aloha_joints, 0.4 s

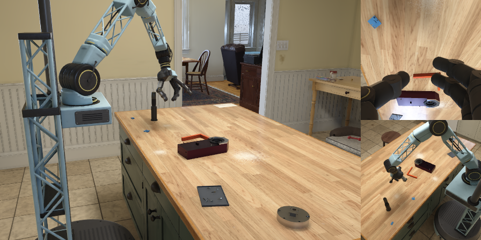R joints -28 37 17 101 -31 61 57, 585 343 962, 5 -36 -93, 99 10 1, 36, tips 0 -31 174, 30 28 177, 0 28 177, -30 119 161. Torso joints 505. Camera -14 -1526 1362, 32 91 -26, 94 -33 0
[-0.493, 0.644, 0.294, 1.756, -0.544, 1.063, 0.993, 0.23, 0.000, -0.031, 0.174, 0.030, 0.028, 0.177, 0.000, 0.028, 0.177, -0.030, 0.119, 0.161, 0.505]

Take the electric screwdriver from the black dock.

[-0.475, 0.650, 0.420, 1.715, -0.546, 0.970, 0.795, 0.33, 0.000, -0.038, 0.176, 0.030, 0.035, 0.178, 0.000, 0.036, 0.179, -0.030, 0.124, 0.157, 0.505]
